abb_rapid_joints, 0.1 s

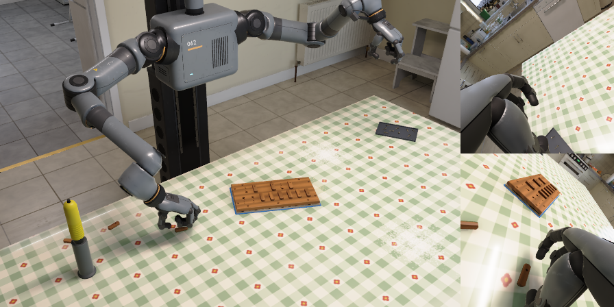R joints 36 80 -49 86 121 -57 -69, 544 -391 26, 0 0 -100, 38 92 0, 30, tips 17 15 108, 27 78 109, 6 44 75, -13 40 67. L joints 17 69 14 115 59 -95 34, 536 453 314, 1 0 -100, -97 -26 0, 29, tips 17 -15 108, 27 -78 109, 6 -44 75, -13 -40 67. Torso joints 591. Base. Camera 1477 -869 950, -68 48 -55, 59 81 -2
T_ROB_R: MoveAbsJ [36.0,79.6,-48.7,86.1,120.9,-56.9,-69.2], vmax, fine, tool0;
T_ROB_R: g_MoveTo 29.9;
T_ROB_R: Set_thumb [17.3,14.5,108.1];
T_ROB_R: Set_index [26.8,78.1,109.4];
T_ROB_R: Set_middle [5.6,43.6,75.1];
T_ROB_R: Set_ring [-13.1,40.2,66.8];
T_ROB_L: MoveAbsJ [16.9,69.1,13.6,114.5,58.5,-95.4,34.0], vmax, fine, tool0;
T_ROB_L: g_MoveTo 29.5;
T_ROB_L: Set_thumb [17.3,-14.8,108.0];
T_ROB_L: Set_index [26.8,-77.8,108.7];
T_ROB_L: Set_middle [5.6,-43.8,74.5];
T_ROB_L: Set_ring [-13.1,-40.2,66.8];
Set_torso [591.5];
Set_base [0.0,0.0,0.0];

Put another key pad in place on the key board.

T_ROB_R: MoveAbsJ [35.2,80.2,-48.9,87.4,120.6,-54.9,-67.7], vmax, fine, tool0;
T_ROB_R: g_MoveTo 29.7;
T_ROB_R: Set_thumb [17.4,14.3,108.1];
T_ROB_R: Set_index [26.8,78.3,109.4];
T_ROB_R: Set_middle [5.6,43.7,75.3];
T_ROB_R: Set_ring [-13.1,40.2,66.9];
T_ROB_L: g_MoveTo 29.6;
T_ROB_L: Set_thumb [17.4,-14.7,108.0];
T_ROB_L: Set_index [26.7,-77.9,108.7];
T_ROB_L: Set_middle [5.6,-44.5,73.8];
T_ROB_L: Set_ring [-13.3,-40.2,66.9];
